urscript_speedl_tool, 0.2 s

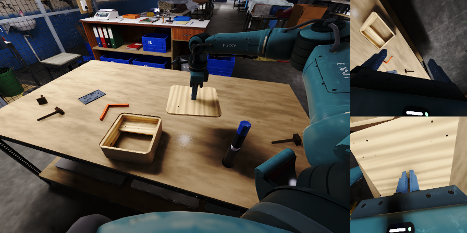R 81 353 523, -2 100 -1, 8 1 100, 7. L -393 80 274, 0 100 0, -88 0 -47, 110. Base. Head -28 42. Camera 563, 0 67 74, 100 0 0

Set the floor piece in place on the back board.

speedl(in_tool([0.216, -0.085, 0.004, 0.04, 0.02, 0.07]), a=5) # right
rq_move(254) # right
speedl(in_tool([0.000, 0.000, 0.000, 0.00, 0.00, 0.00]), a=5) # left
rq_move(0) # left
set_base([0.000, 0.000, 0.00])
set_head([0.00, 0.00])
